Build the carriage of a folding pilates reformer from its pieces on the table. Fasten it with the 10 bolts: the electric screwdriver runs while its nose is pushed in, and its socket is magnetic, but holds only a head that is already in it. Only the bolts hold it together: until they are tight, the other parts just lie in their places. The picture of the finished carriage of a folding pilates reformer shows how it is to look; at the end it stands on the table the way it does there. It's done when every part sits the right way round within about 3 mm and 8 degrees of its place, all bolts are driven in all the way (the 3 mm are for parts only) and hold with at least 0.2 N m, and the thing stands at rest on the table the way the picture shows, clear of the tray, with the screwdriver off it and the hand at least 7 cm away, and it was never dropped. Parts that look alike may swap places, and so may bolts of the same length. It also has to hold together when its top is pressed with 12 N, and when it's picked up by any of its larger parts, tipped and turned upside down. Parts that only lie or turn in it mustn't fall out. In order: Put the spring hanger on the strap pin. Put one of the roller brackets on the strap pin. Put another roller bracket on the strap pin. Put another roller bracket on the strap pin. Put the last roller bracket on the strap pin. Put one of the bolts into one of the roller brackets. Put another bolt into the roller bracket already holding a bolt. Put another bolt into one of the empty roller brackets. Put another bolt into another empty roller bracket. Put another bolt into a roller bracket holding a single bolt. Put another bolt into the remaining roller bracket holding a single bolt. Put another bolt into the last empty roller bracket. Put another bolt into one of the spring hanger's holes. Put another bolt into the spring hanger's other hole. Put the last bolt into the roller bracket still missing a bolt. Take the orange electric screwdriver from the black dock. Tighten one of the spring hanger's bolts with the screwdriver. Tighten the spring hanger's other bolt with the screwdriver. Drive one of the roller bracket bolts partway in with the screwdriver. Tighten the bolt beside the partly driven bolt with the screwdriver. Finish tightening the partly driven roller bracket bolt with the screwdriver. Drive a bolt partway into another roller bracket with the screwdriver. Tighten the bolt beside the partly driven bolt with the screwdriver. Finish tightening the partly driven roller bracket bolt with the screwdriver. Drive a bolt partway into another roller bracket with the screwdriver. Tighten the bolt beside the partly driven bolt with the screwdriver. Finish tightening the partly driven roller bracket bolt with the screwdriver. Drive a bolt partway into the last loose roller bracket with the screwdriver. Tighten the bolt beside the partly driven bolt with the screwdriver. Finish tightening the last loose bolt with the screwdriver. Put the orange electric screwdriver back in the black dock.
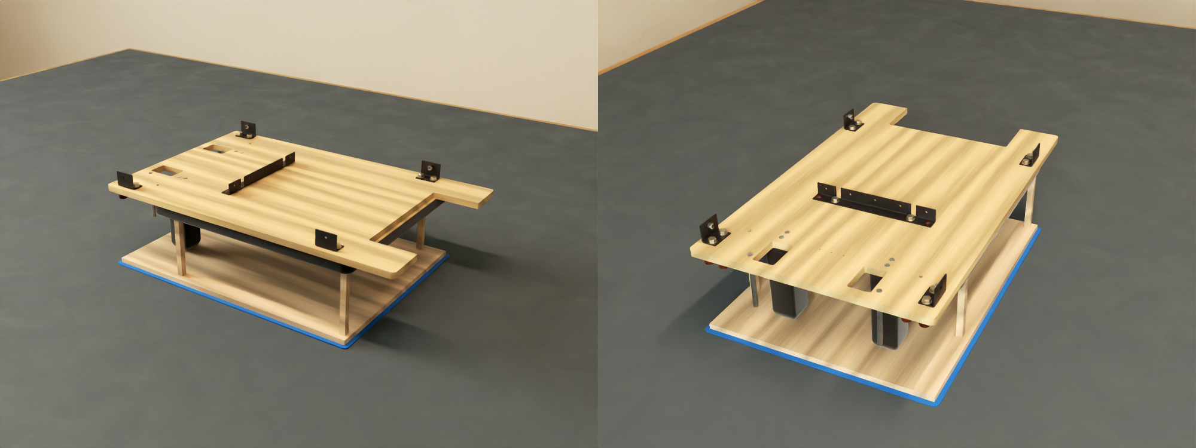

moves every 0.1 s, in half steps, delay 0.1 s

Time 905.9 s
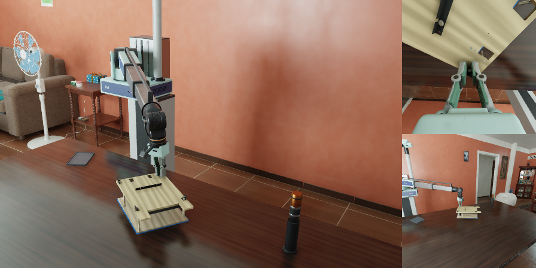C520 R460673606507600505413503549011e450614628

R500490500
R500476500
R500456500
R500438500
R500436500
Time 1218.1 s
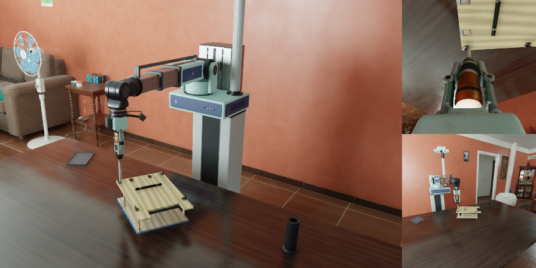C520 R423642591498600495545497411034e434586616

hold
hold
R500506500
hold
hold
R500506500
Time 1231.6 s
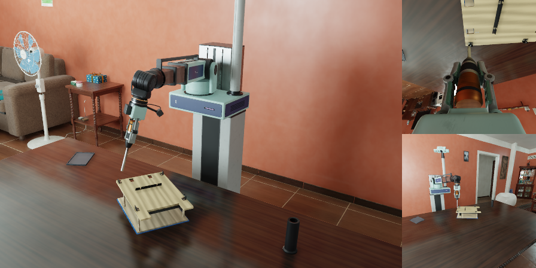C520 R432633598474596486543499410034e454580630

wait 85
R500500500
R500508500500500502500
R500518500499500504500
R500530498499500506500
R501538496501502506500
R499536496
R497530495
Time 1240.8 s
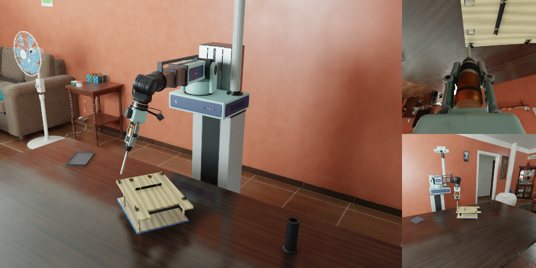C520 R432638598471595486543500410034e456586629

R496520497
R496512499
R498506500
hold
hold
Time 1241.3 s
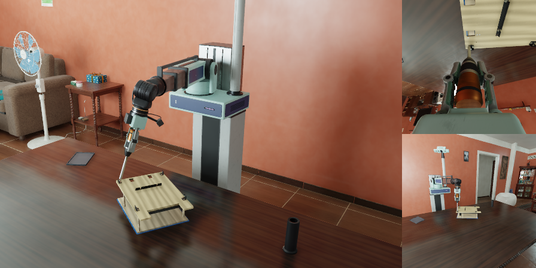C520 R431642597471595487543500410034e455588629

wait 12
R500500502498500500500
hold
hold
hold
hold
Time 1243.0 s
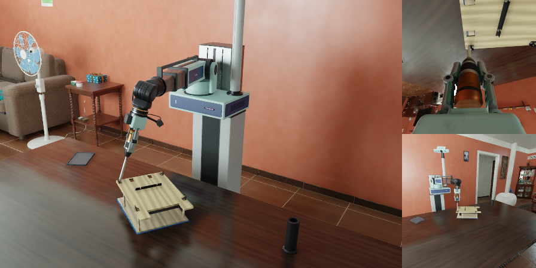C520 R431642598471595486543500410034e455588630

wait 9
R500500500
R500504500
R500508498
R498510498
R499510496502500500500
hold
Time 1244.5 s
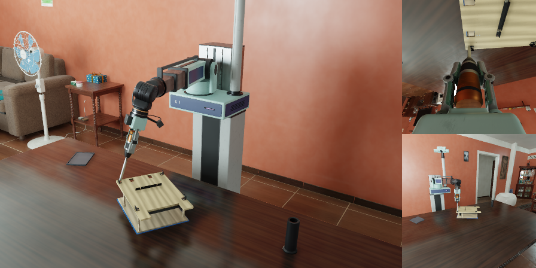C520 R432643597471595486543500410034e455589629

hold
hold
R496502499
R500498500
hold
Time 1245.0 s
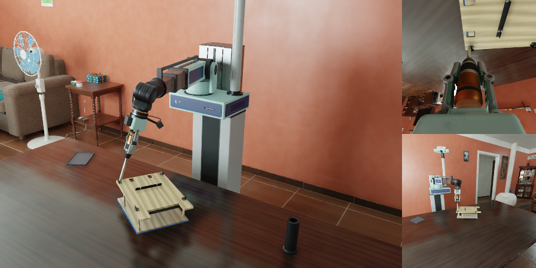C520 R431643597471595487543500410034e455590629

hold
hold
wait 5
R498500500
R496498497500500498500
R493498497503500494500
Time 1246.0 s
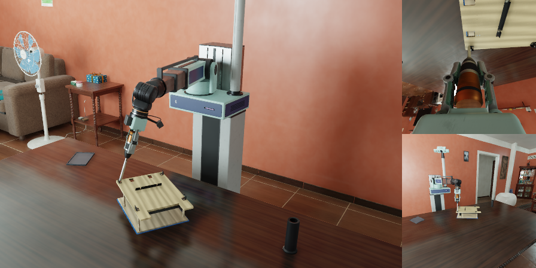C520 R431643597471595487543500410034e455589629

R483494493507500487500
R474492489510500480500
R466490485511500474500
R465492483513500472500
R463492483513500472500
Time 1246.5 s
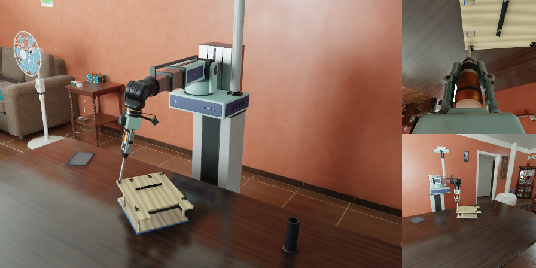C520 R427642595483598492543500410034e444586622

R465494483513500474500
R472496487510500478500
R480496490507500485500
hold
hold
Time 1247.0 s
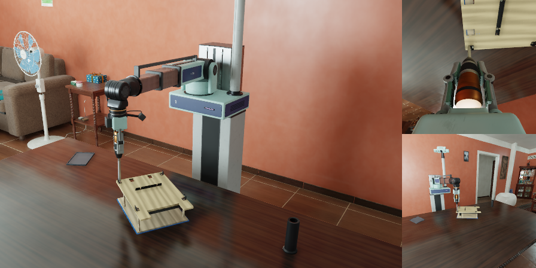C520 R421641592498600500543501410034e432585615

hold
hold
hold
hold
hold
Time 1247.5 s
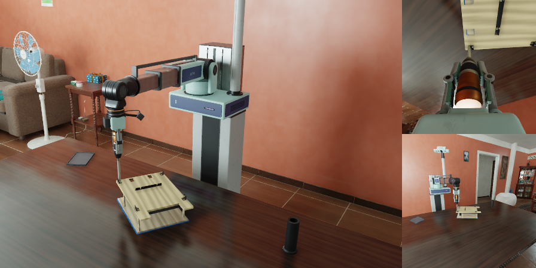C520 R421641592499600500543501410034e432585615

hold
R500500500
R500502500
R500504500
R500506500
R500508500
R500508500
R500508500
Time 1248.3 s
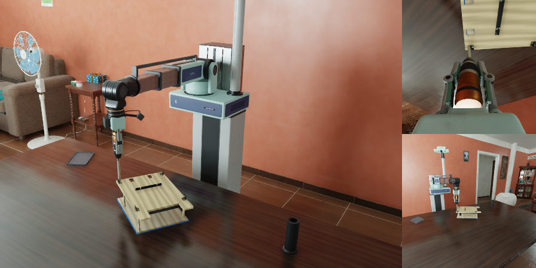C520 R421641592499600500543501410034e432586615

hold
hold
hold
R500508500
hold
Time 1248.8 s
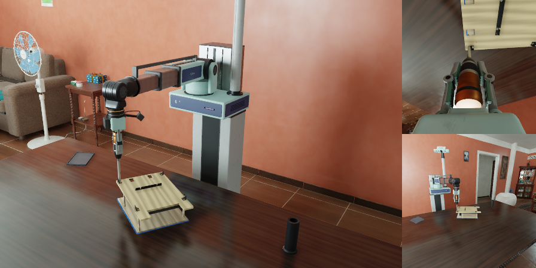C520 R421642592499600500543501410034e432586615

hold
hold
hold
R500508498
hold
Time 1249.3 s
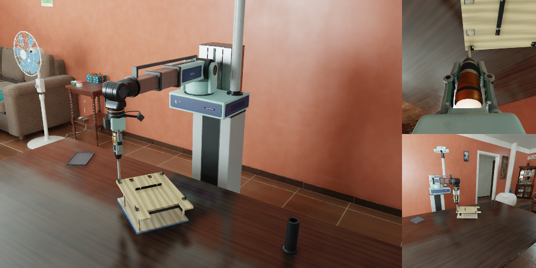C520 R421642592499600500543501410034e432586615

hold
R500508500
hold
R500508500
hold
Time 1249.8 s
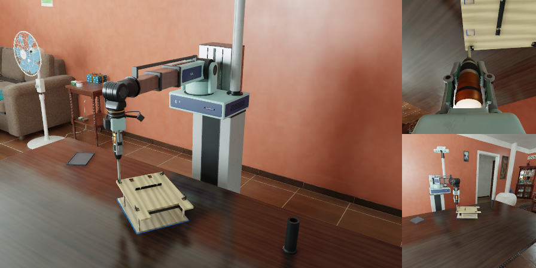C520 R421642592498600500543501410034e432586615

hold
R500508500
hold
R500508500
hold
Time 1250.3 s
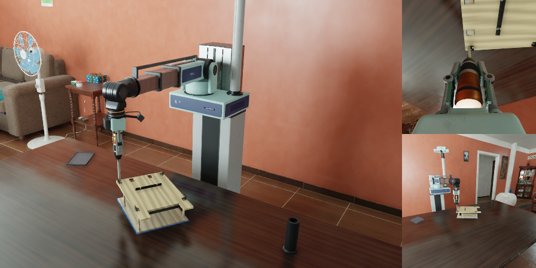C520 R421643592499600500543501410034e432586615

R500510498
hold
hold
hold
hold
